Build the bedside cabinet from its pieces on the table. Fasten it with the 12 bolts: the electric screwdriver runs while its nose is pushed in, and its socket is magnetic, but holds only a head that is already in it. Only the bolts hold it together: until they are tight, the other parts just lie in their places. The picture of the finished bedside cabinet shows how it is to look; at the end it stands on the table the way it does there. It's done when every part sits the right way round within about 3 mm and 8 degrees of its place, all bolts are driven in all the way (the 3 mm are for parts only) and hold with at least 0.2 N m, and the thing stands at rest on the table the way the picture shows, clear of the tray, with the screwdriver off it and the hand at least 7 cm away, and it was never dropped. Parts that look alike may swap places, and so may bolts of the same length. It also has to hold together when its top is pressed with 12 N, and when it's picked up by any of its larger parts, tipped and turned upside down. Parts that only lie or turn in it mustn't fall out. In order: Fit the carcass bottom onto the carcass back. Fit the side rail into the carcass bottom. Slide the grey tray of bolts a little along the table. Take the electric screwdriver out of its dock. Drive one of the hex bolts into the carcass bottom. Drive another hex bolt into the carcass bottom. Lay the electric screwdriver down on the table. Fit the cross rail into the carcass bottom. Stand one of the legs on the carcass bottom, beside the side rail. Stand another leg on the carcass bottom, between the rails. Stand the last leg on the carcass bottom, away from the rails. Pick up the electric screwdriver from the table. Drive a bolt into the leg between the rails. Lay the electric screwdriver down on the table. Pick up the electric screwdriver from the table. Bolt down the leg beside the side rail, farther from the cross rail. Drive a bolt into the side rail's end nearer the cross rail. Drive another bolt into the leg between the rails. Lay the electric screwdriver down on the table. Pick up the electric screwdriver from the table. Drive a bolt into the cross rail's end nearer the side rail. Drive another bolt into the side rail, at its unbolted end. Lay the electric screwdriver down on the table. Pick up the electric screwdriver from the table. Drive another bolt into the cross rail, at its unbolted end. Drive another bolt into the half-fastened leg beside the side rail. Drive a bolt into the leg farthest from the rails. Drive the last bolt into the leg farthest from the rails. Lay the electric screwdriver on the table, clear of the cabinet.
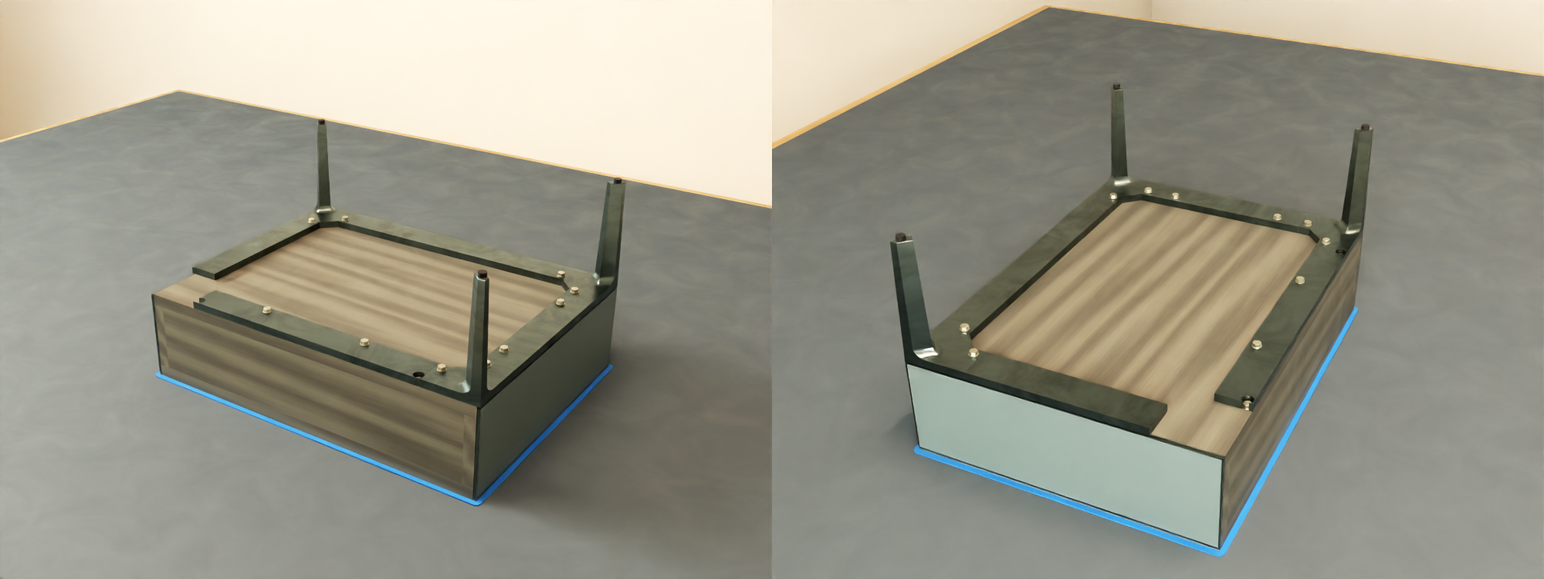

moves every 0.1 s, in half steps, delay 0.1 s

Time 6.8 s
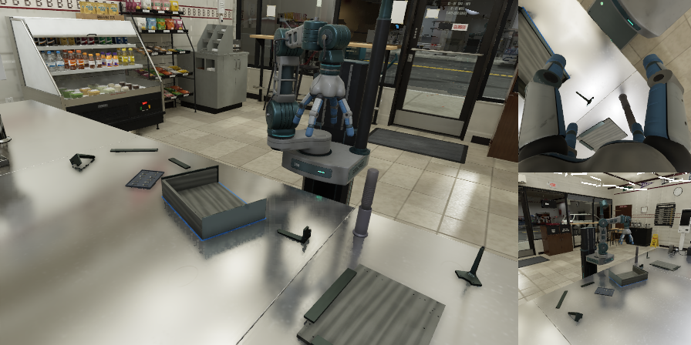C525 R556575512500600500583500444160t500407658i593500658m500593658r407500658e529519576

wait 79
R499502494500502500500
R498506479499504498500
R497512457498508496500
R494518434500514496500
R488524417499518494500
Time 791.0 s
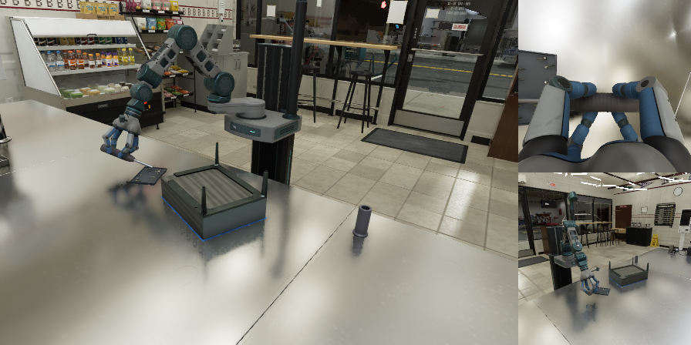C525 R364630568469586460428506569044t500468655i531500655m500531655r470500655e422522627

Ri466496481m504470484r530496484
Ri466496481m504470484r530496484
Ri466496481m504470484r530496484
Ri466496481m504470484r530496484
Ri466496481m504470484r530496484
Ri466496481m504470484r530496484
Ri466496481m504470484r530496484
Ri466496481m504470484r530496484
Ri466496481m504470484r530496484
Ri466496481m504470484r530496484
Ri466496481m504470484r530496484
Ri466496481m504470484r530496484
Ri466496481m504470484r530496484
Ri466496481m504470484r530496484
Ri466496481m504470484r530496484
Ri466496481m504470484r530496484
Ri466496481m504470484r530496484
Ri466496481m504470484r530496484
Ri466496481m504470484r530496484
Ri466496481m504470484r530496484
Ri466496481m504470484r530496484
Ri466496481m504470484r530496484
Ri466496481m504470484r530496484
Ri466496481m504470484r530496484
Ri466496481m504470484r530496484
Ri466496481m504470484r530496484
Ri466496481m504470484r530496484
Ri466496481m504470484r530496484
Ri466496481m504470484r530496484
Ri466496481m504470484r530496484
Ri466496481m504470484r530496484
Ri466496481m504470484r530496484
R499498498i466496481m504470484r530495484
R496496491502500499500i466496481m504470484r530495484
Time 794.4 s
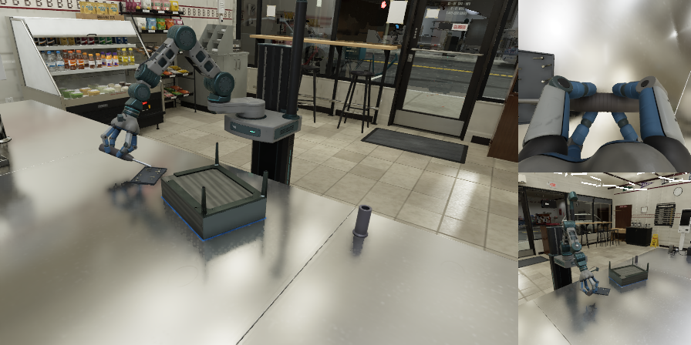C525 R363630568469586460428506569044t500468655i531500655m500531655r470500655e422522627

R492496479506500499500i466496481m504470484r530495484
R487496464510500502500i466496481m504470484r530495484
R480498450515500504500i466496481m504470484r530495484
R472500436518498505500i466496481m504470484r530495484
R469502428520498504500i466496481m504470484r530495484
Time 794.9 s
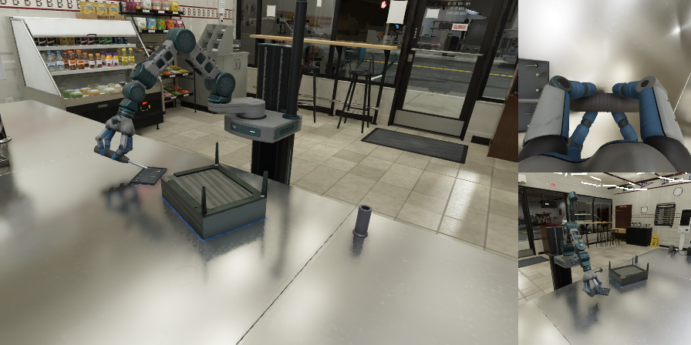C525 R360630561469589466428501569044t500468655i531500655m500531655r470500655e422526620

R469504433520500504500i467496481m504470484r530495484
R473506442517500503500i467496481m504470484r530495484
R479506457513500503500i466496481m504470484r530495484
R483506470508498503500i466496481m504470484r530495484
R490504485i467496481m504470484r530495484
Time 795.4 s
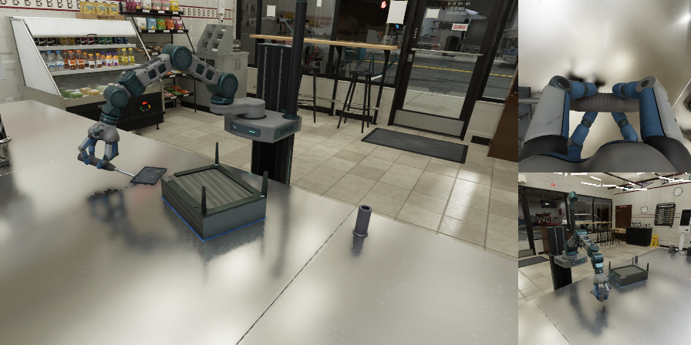C525 R352632546468593481427488567043t500468655i531500655m500531655r470500655e421541603

Ri467496481m504470484r530495484
R499498498i467496481m504470484r530495484
Ri467496481m504470484r530495484
Ri467496481m504470484r530495484
Ri467495481m504470484r530495484
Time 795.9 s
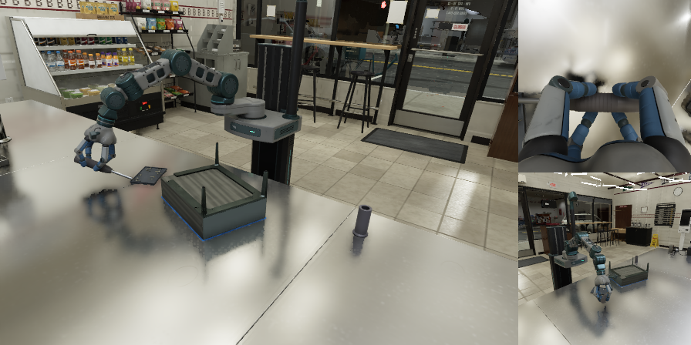C525 R351633543467593482427487567043t500468655i531500655m500531655r470500655e420544601

Ri467495481m504470484r530495484
Ri467495481m504470484r530495484
Ri467495481m504470484r530495484
Ri467495481m504470484r530495484
Ri467495481m504470484r530495484
Ri467495481m504470484r530495484
Ri467495481m504470484r530495484
Ri467495481m504470484r530495484
Ri467495481m504470484r530495484
Ri467495481m504470484r530495484
Ri467495481m504470484r530495484
Ri467495481m504470484r530495484
Ri467495481m504470484r530495484
Ri467495481m504470484r530495484
Ri467495481m504470484r530495484
Ri467495481m504470484r530495484
Ri467495481m504470484r530495484
Ri467495481m504470484r530495484
Ri467495481m504470484r530495484
Ri467495481m504470484r530495484
Ri467495481m504470484r530495483
R503498501i467495481m504470484r530495483
R509500500i467495481m504470484r530495484
R515504499501502497500i467495481m504470484r530495484
R513508500i467495481m504470484r530495484
R507510501i467495481m504470484r530495483
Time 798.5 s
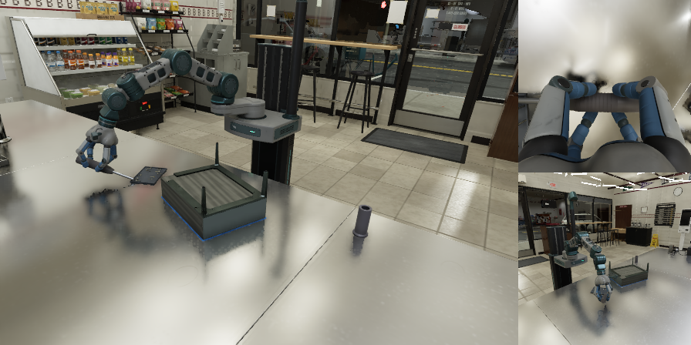C525 R353634543467593482427487567043t500468655i531500655m500531655r470500655e421543601

R504506503i467495481m504470484r530495483
Ri467495481m504470484r530495484
R500498500t500520492i467495481m504470484r529495484
Ri467495481m504470484r530495484
Ri467495481m504470484r530495484
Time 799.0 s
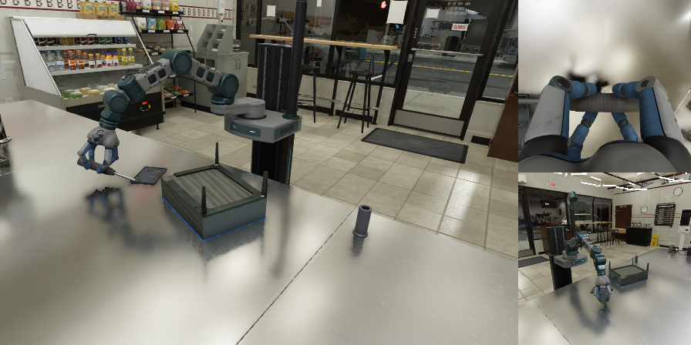C525 R354635544468593482427488567043t500468655i531500655m500531655r470500655e421544601

Ri467495481m504470484r530495484
Ri467495481m504470484r530495484
Ri467495481m504470484r529495484
R500498500499500503500i467495481m504470484r529495484
Ri467495481m504470484r529495484
Ri466495481m504470484r529495484
Ri466495481m504470484r529495484
Ri466495481m504470484r529495484
Ri467495481m504470484r529495484
R502500499i466495481m504470484r529495484
R505500497i466495481m504470484r529495484
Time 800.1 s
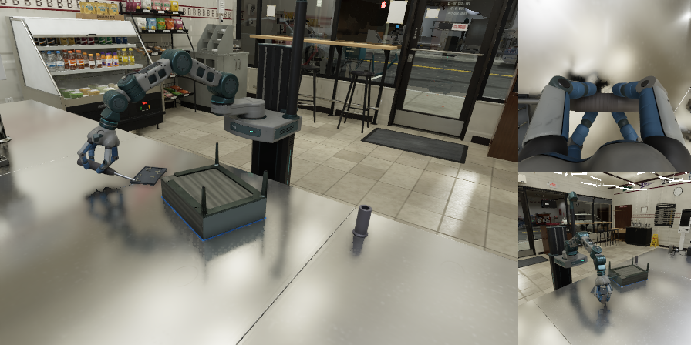C525 R353635543467593482427487567043t500468655i531500655m500531655r470500655e421544601

R508498498500498500500i466495481m504470484r529495484
R507498501i466495481m504470484r529495484
R505498506501502502500i467495481m504470484r529495484
R504496509501506502500i466495481m504470484r529495484
R506498513500508500500t500519492i466495480m504470484r529495484
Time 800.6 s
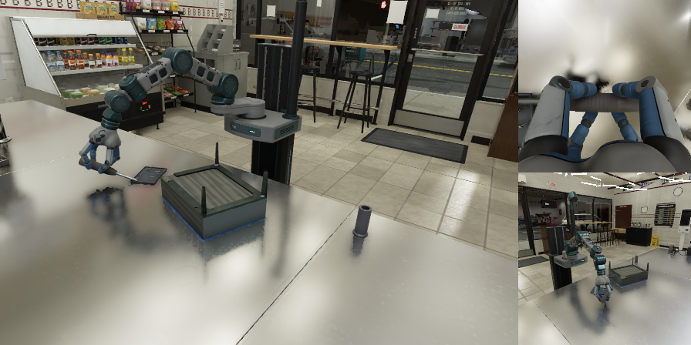C525 R355635544467593483428487568043t500468655i531500655m500531655r470500655e422542601

R507498514500510500500i467495481m504470484r529495484
R509498518500512500500t500520492i467495481m504470484r529495484
R512498514501510502500i467495481m504470484r529495484
R509498509501506502500i467495481m504470484r529495484
Rt500519492i466495480m504470484r529495484
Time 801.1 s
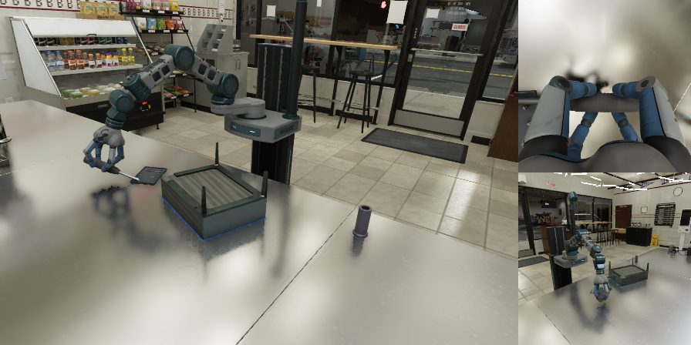C525 R357635548466593486434487574043t500468655i531500655m500531655r470500655e424539601

Ri467495481m504470484r529495484
Ri467495481m504470484r529495484
Ri467495481m504470484r529495484
Ri467495481m504470484r529495484
Ri466495481m504470484r529495484
Ri466495481m504470484r529495484
Ri467495481m504470484r529495484
Ri467495481m504470484r529495484
Ri467495481m504470484r529495484
Ri466495481m504470484r529495484
Ri466495481m504471484r529495484
R505500502499500498500i467495481m504471484r529495484
R510500502t501520492i467495481m504471484r529495484
R513500503i467495481m504471484r529495484
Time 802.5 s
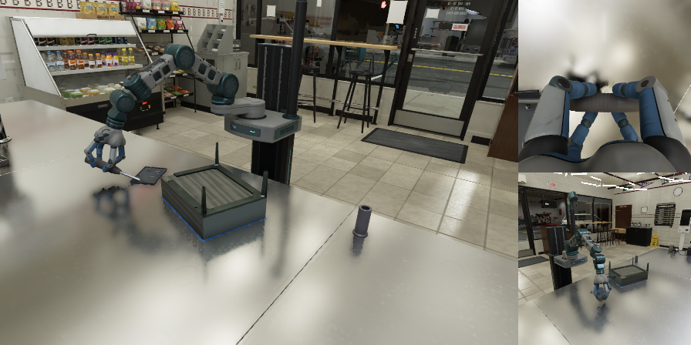C525 R358635548466593486434488574043t500468655i531500655m500531655r470500655e424539601

R515500499500500500500i467495481m504471484r529495484
R515500499i467495481m504471484r529495484
R512498501i467495481m504471484r529495484
R507498501500500500500t501519492i467495481m504471484r529495484
Ri467495481m504471484r529495484
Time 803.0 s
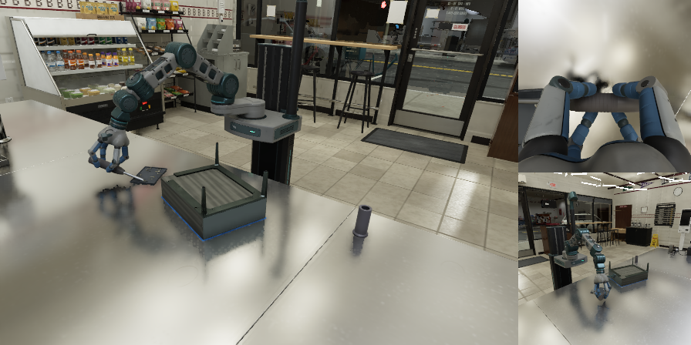C525 R361636548467593486434488574043t500468655i531500655m500531655r470500655e426537602

Ri467495482m504471485r529495485
Rt501520492i467495482m504471485r529495485
Ri467495482m504471485r529495485
Ri467495481m504471485r529495485
Ri467495481m504471485r529495485
Ri467495481m504471485r529495485
Ri467495481m504471485r529495485
Ri467495481m504471485r529495485
Ri467495481m504471485r529495485
Ri467495481m504471485r529495485
Ri467495481m504471485r529495485
R503498501i467495481m504471485r529495485
R509496500i467495481m504471485r529495485
R513496498i467495481m504471485r529495485
R513498496i467495482m504471485r529495485
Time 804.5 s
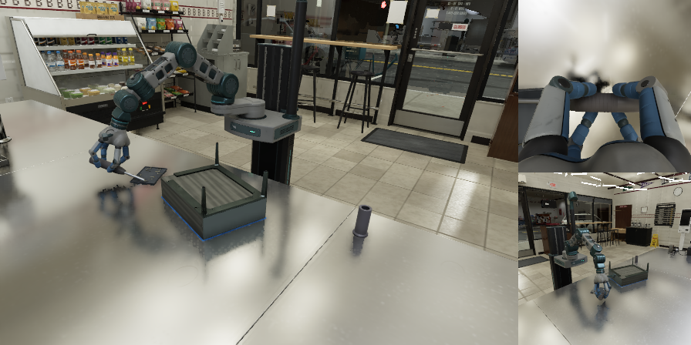C525 R363636548467593486434488574043t500468655i531500655m500531655r470500655e427536602

R513500498i467495482m504471485r529495485
R513500498i467495481m504471485r529495485
R511498499i467495481m504471485r529495485
Ri467495481m504471485r529495485
Ri467495481m504471485r529495485
